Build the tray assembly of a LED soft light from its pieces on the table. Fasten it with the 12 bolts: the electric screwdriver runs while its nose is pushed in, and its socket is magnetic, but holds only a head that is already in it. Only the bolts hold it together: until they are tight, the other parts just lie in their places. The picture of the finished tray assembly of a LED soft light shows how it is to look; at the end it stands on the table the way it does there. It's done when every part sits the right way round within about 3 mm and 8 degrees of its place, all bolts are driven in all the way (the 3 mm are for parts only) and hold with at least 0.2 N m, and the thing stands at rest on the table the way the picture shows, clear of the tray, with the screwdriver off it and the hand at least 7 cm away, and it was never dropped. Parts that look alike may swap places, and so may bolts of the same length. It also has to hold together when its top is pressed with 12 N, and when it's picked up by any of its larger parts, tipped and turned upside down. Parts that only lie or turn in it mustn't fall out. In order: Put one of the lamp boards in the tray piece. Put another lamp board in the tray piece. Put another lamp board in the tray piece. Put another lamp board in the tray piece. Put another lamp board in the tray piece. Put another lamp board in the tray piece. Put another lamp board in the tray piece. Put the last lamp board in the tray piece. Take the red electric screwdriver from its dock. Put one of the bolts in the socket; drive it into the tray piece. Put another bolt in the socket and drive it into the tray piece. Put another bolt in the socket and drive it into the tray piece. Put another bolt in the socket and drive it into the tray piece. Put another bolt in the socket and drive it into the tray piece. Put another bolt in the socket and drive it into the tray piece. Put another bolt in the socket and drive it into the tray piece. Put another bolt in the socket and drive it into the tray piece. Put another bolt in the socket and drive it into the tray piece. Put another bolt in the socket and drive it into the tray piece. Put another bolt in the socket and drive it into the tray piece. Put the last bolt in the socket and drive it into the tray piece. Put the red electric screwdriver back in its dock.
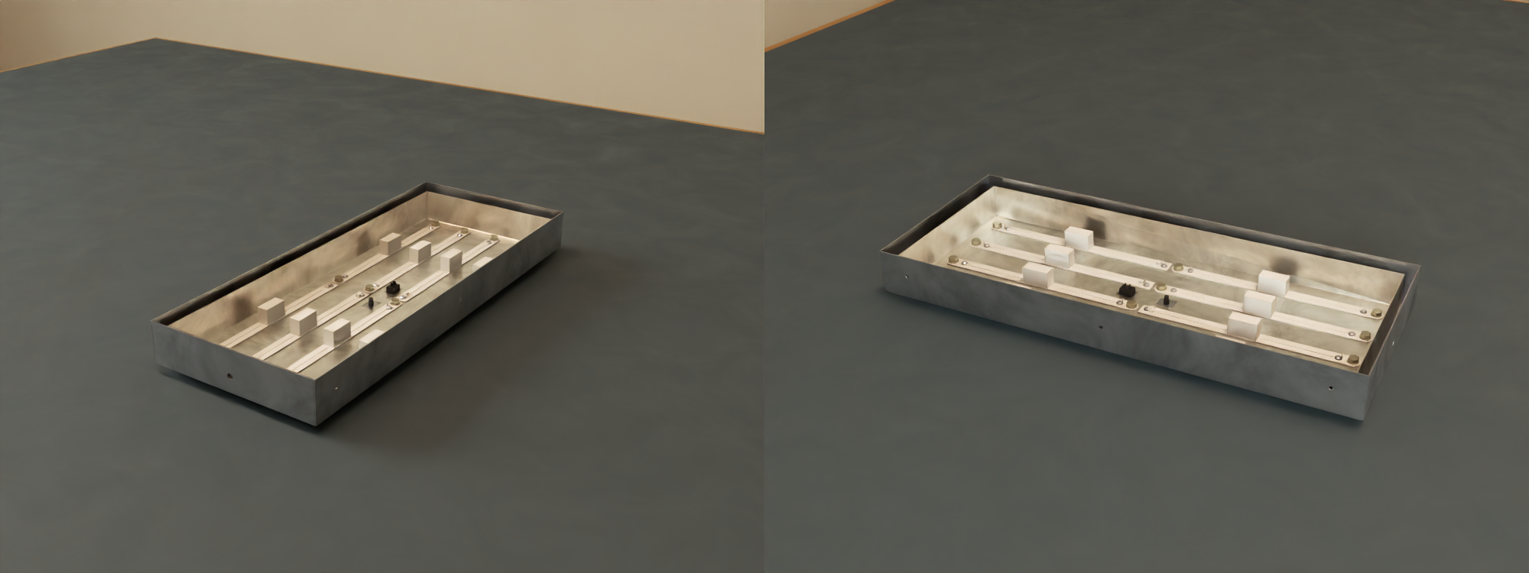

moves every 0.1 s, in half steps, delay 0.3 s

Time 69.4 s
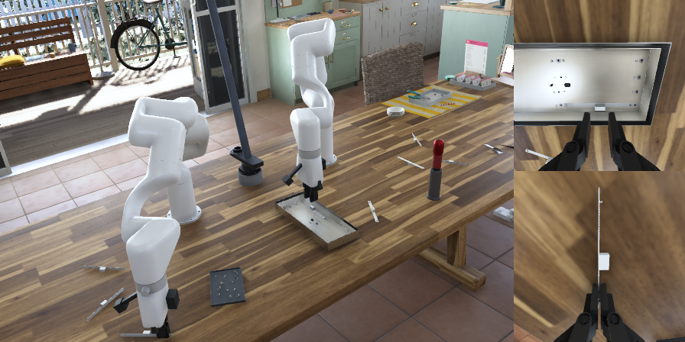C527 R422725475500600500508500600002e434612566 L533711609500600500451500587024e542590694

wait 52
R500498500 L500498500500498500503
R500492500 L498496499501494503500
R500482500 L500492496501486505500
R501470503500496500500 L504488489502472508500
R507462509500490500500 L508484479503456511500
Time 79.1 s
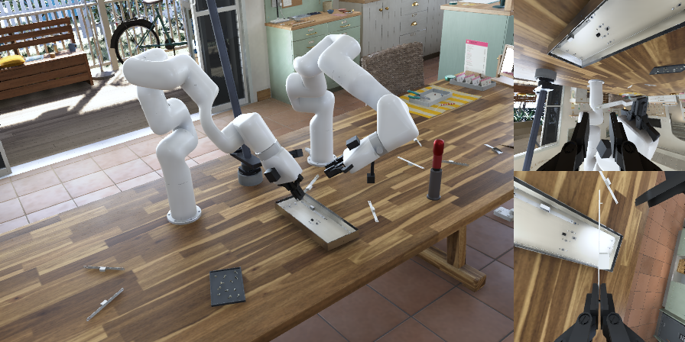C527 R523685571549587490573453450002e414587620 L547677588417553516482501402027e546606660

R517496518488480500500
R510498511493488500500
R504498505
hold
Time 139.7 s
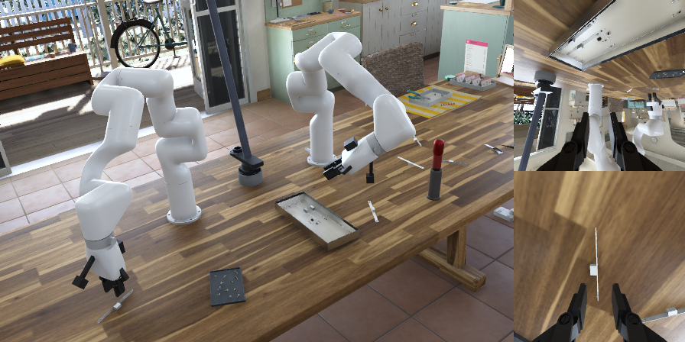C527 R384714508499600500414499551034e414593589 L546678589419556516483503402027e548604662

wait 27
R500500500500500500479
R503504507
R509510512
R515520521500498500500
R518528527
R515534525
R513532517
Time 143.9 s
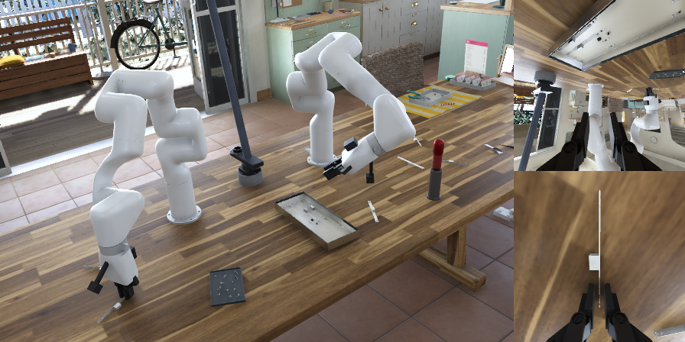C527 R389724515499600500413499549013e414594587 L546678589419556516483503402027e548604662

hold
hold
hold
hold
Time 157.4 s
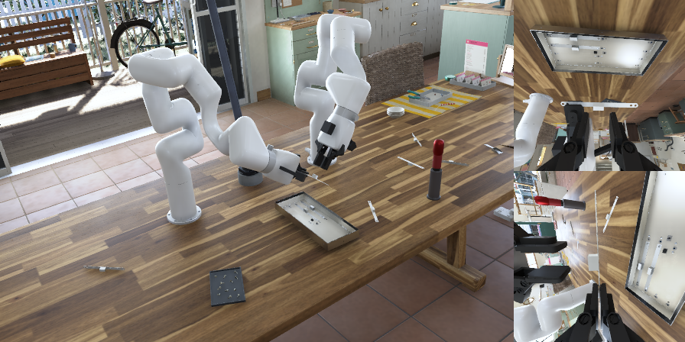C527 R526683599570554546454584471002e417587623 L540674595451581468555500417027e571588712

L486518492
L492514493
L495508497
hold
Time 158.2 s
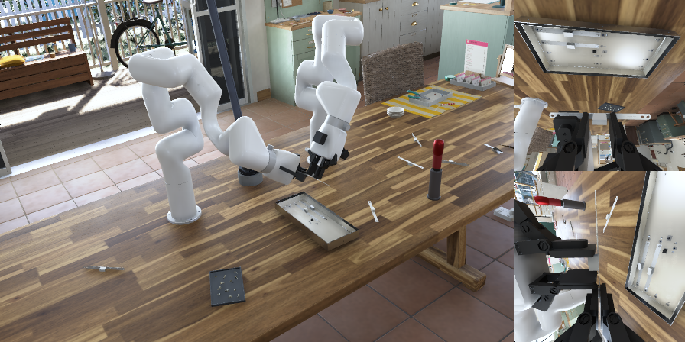C527 R526683599570554546454584471002e417587623 L535680592454583468556499417027e566588706

hold
hold
hold
hold
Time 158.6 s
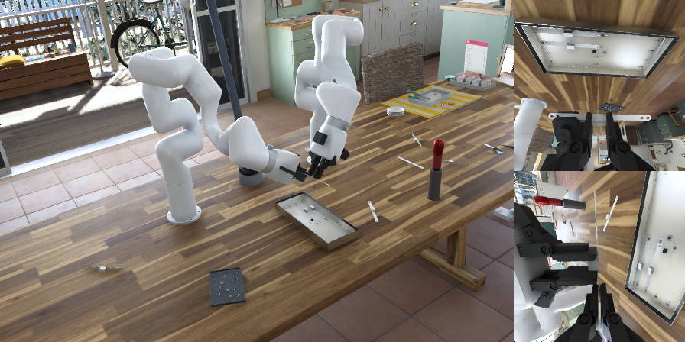C527 R526683599570554546454584471002e417587623 L535680592454583468556499417018e566588706

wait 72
R500500500500500500514
R500500500500500500510
hold
hold
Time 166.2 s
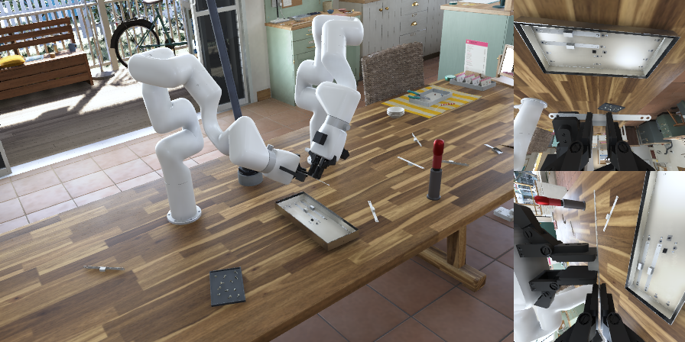C527 R526683599570554546454584471002e417587624 L535680591454583468556499417017e566588706

hold
R497498498
R493494496
R485490486 L503498499
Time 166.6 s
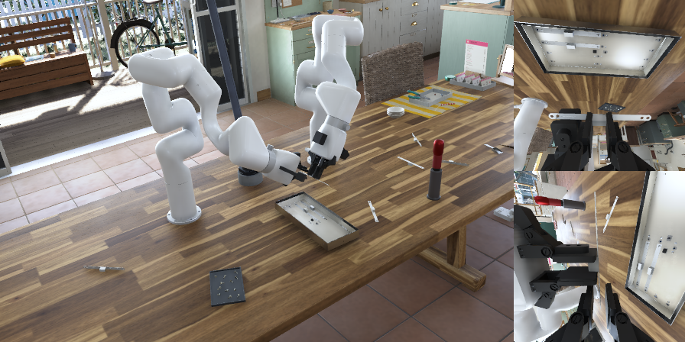C527 R526683599570554546454584471016e417587623 L535680592454583468556499417017e566588706

R475488480501502503500 L506496501
R464486467503506507500 L510500499503500495500
R454488456506508513518 L516510496507502488500
R443494443509512520500 L521524492513500478500
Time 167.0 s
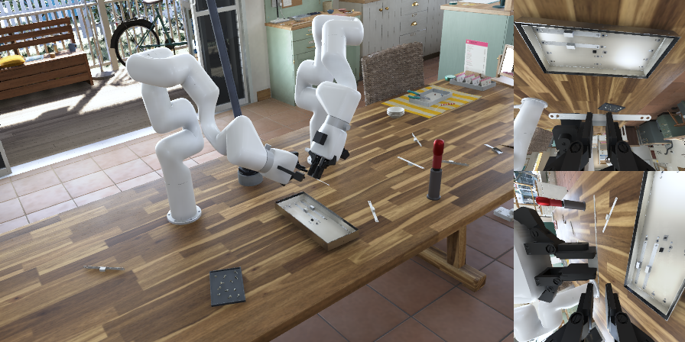C527 R523681596570555546453584471016e415587625 L536680592454583468556499417017e566588707

R439500438512516523500 L528538489521492466500
R436508431510522527500 L528556484526488457500
R434512428510526530500 L532572477528488449500
R431514428510528530500 L532584470527498455500
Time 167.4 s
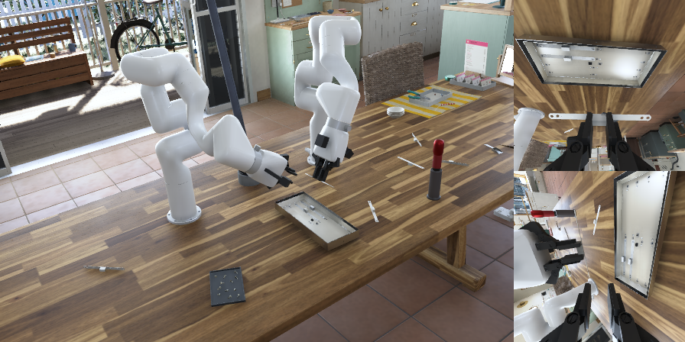C527 R511679585567561543441578481031e412587628 L540685590468592476557498418017e560587701

R432516434509528528500 L527586463523510474500e409546399
R432516431508530530500 L526584464521516489500
R436514431506530529500 L519570469514518499500
R435512433505530526500 L512546477505514503500
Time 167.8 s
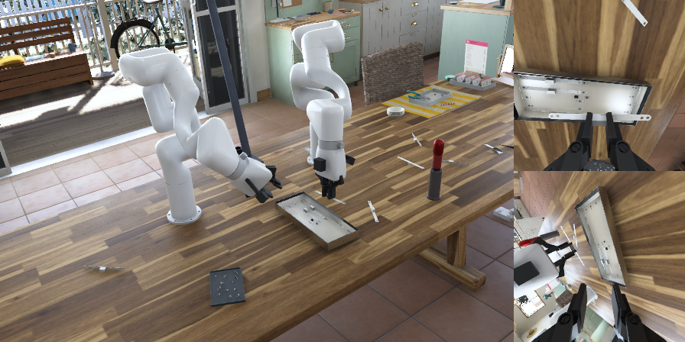C527 R496682570561572534424565501034e412588630 L547702584497600495557497418017e541594682

R431512435505532526500 L503530490
R426512444503534525500 L500510496
R417512452504534524500e510502511 L502502501500500500500
R412516464505534522500
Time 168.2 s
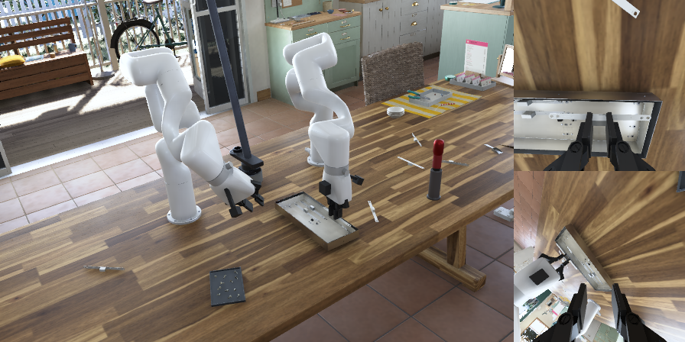C527 R482685556552582524415548523034e413587629 L549713579497600502549503413017e536601670

R406518469505534522500
R402520474505536522500 L500500500
R405516476505534519500
R403516475508536519500
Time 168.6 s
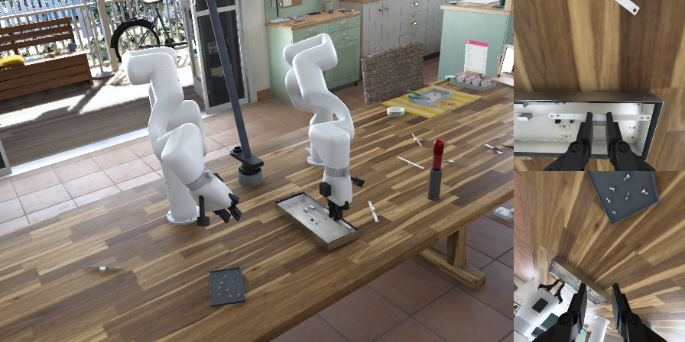C527 R463689547543589515418532547034e415588631 L550713579497600501549503413017e536601670

R399516470508536519500
R404518470506534517500
R401522471508538519500
R407522477509536517500
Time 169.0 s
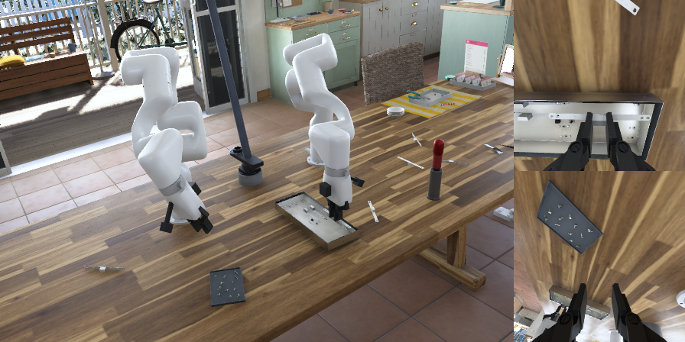C527 R442692541534593509430519568034e416588631 L550713579497600501549503413017e536601670

R402520481509538517500
R404518493507538516500
R404520508507538516500
R404522517507538516500
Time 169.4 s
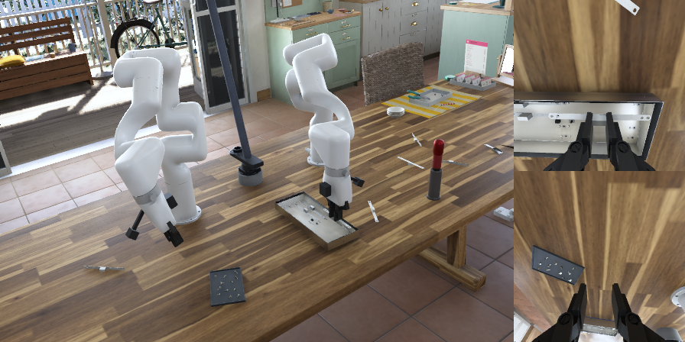C527 R423696536526596507447509585034e417587626 L550713579497600501549503413017e536601670

R408522524507536516500
R405522527504538516500
R407518526502538515500
R408520529501538514500
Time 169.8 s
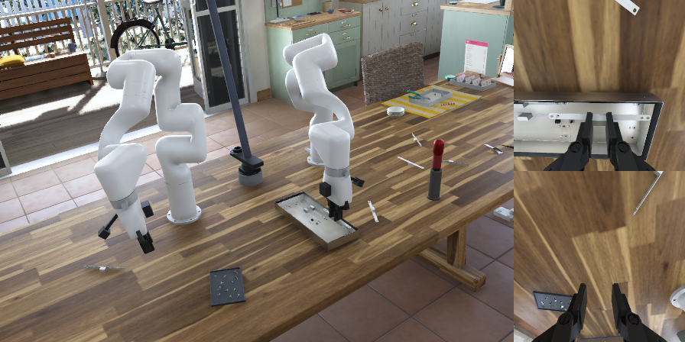C527 R399701539516599506477498597034e416587623 L550713579497600501549503413017e536601670

R409520531500536516500
R415524533499534513500
R433526525496528511500
R447532522497522510500
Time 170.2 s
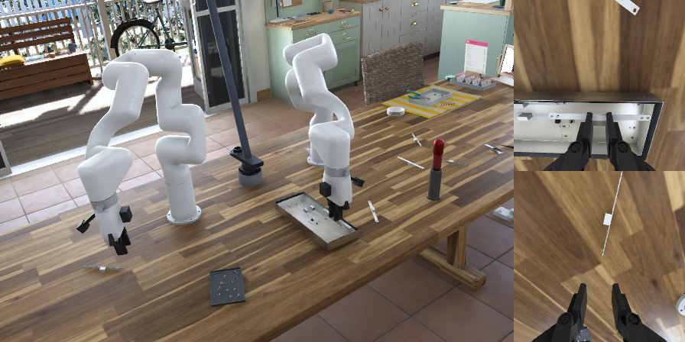C527 R378705545507600504506496600034e416587622 L550713579497600501549503413017e536601670

R466530514498514508500
R483524506498508503500
R492520502
R498510499
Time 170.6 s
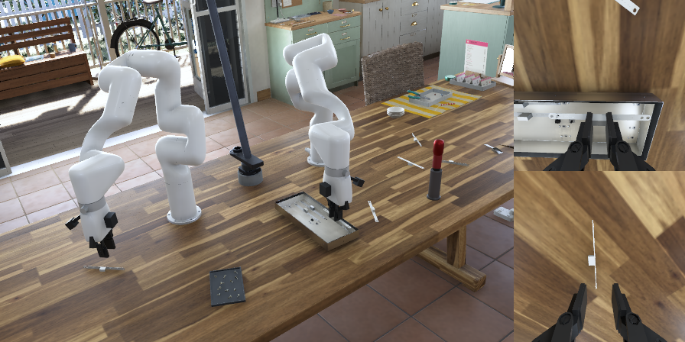C527 R367711550501600501523499597034e413587618 L550713579497600501549503413017e536601670

R501504498
hold
hold
hold
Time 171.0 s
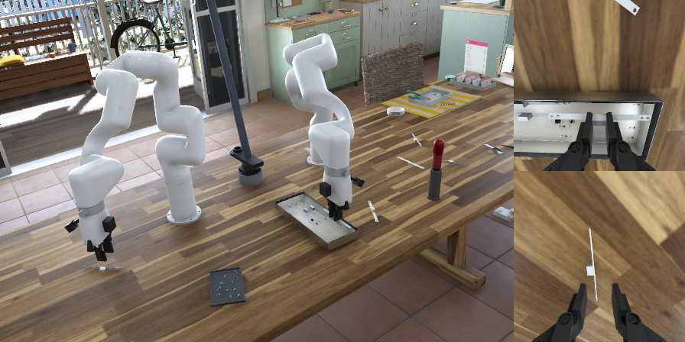C527 R366714550500600500524500597034e412587616 L550713579497600502549503413017e536601670

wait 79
L500502500
L501508498
L501518498
L501528498499498502500
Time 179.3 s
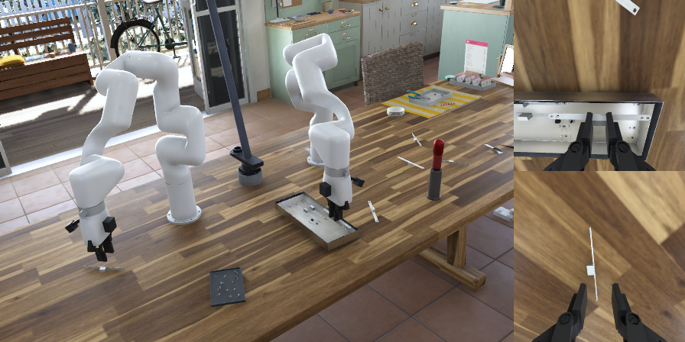C527 R366714550500600500524500597034e412587616 L550713579497600501549503413017e536601670

L499530497
L500528500
L500520500
L502514501498500499500
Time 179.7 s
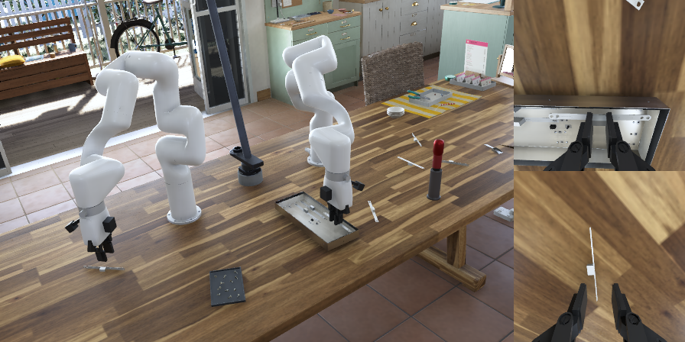C527 R366714550500600500524500597034e412587616 L550719579497600501550503413017e536603667

L500508500
hold
L498504499
hold
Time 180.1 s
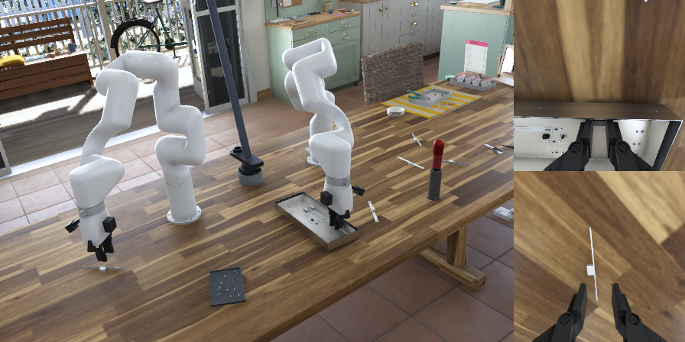C527 R366714550500600500524500597034e412587616 L550722579497600500550502413017e535604666

L499504502
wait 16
L497502501
hold
L497502501502502501500
L498502499
L497504501
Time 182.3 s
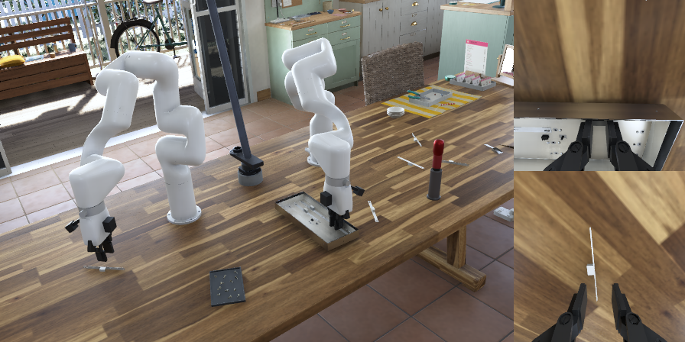C527 R366714550500600500524500597034e412587616 L550722579497600500550502413017e535604666

hold
hold
hold
hold
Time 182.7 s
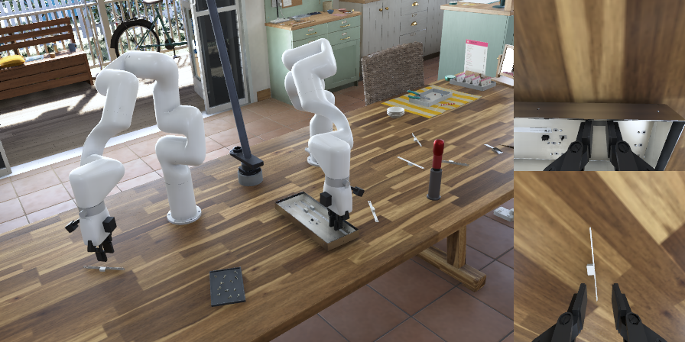C527 R366714550500600500524500597034e412587616 L550722579497600501549502413017e535605666

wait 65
R501502498500498500500
R503510495500496500500
R505518491500492500500
R506520490500492500500
R505516491499494502500
R503510495
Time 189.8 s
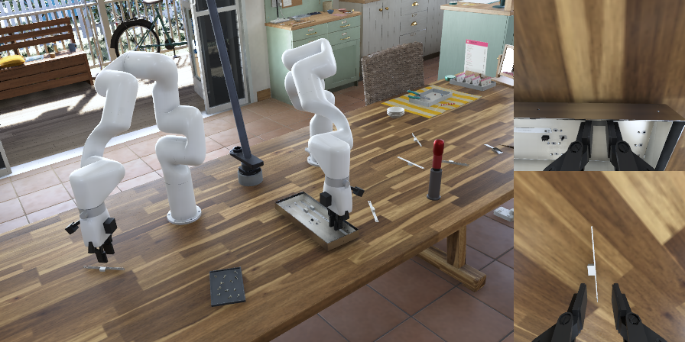C527 R366716549500600500522500598034e412587615 L550722579497600501549502413017e535605666

hold
hold
hold
hold
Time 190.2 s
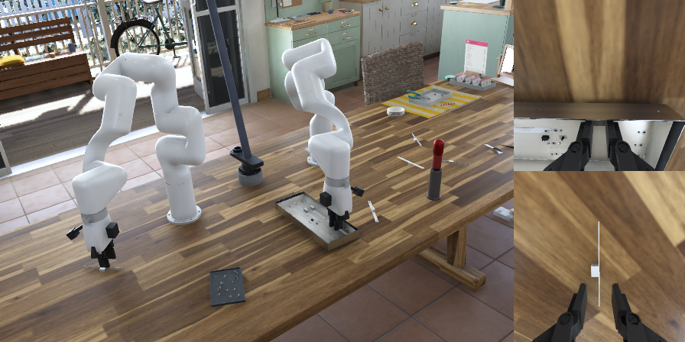C527 R367718548500600500518500598034e411587611 L550722579497600501549502413017e535605666

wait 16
R500500500500500500479 L499504502502500501514
R505500499 L499504502502500501507
R511500497
R521504496
R526510495
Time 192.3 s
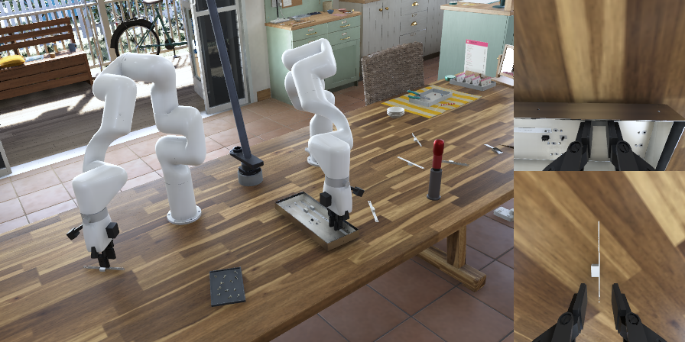C527 R367718548500600500518500598025e411587611 L549722579497600501549503413024e535605665

R524516496
R514522499 L500502500
R507522500 L500494500
R503516499 L502484501
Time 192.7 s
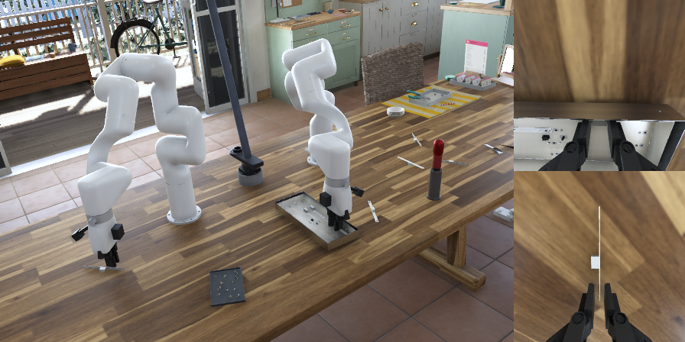C527 R372720547500600500518500598013e411587611 L549722579497600501549503413024e535605665

R501510498500500500500 L503468499
L501454498
L499454497
L501466498
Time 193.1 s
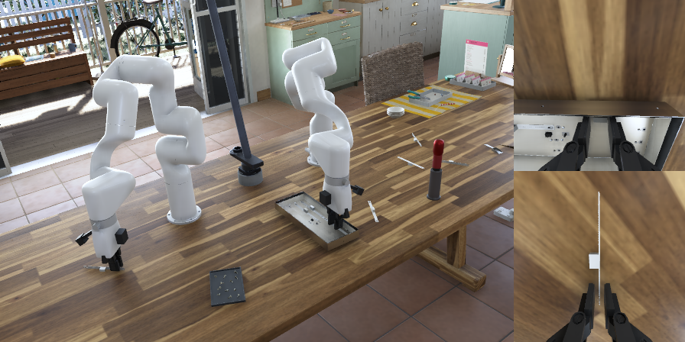C527 R373724547500600500518500598013e410588607 L550719579497600502549503413024e536603667

L500484500
L498492499
hold
R500500500500500500487
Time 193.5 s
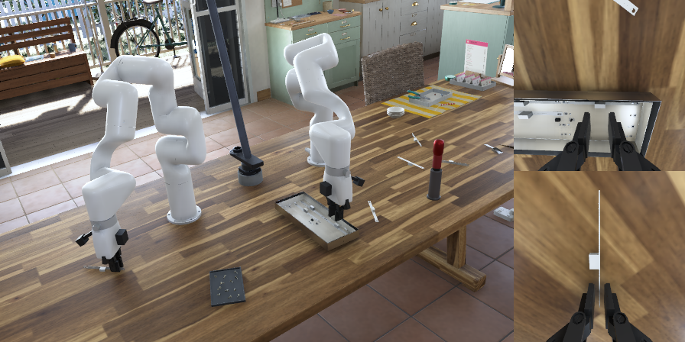C527 R373724547500600500518500598013e410588607 L549712579497600501549503413024e537601670

hold
hold
hold
hold
hold
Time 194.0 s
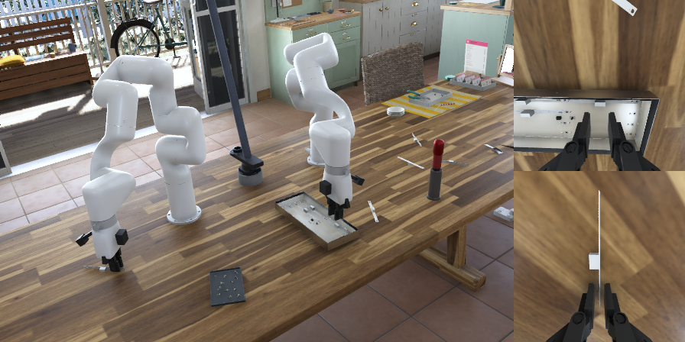C527 R373724547500600500518500598009e410588607 L550712579497600501549503413024e537601670

hold
hold
hold
hold
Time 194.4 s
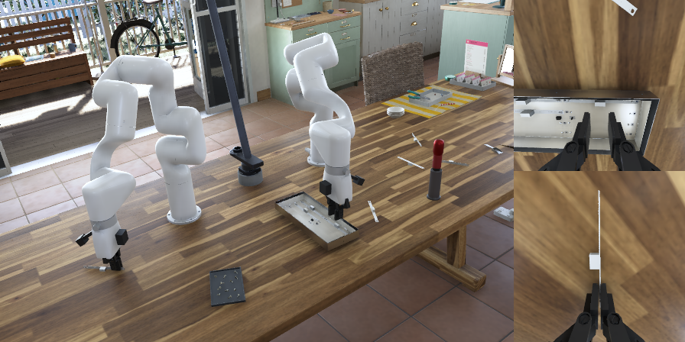C527 R373724547500600500518500598002e410588607 L550712579497600501549503413024e537601670

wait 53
R500498500 L499496502500500500503
R500492500 L498490503496500502500
R502480501 L497478505494502510500
R505468499501498498500 L497464510490504520500
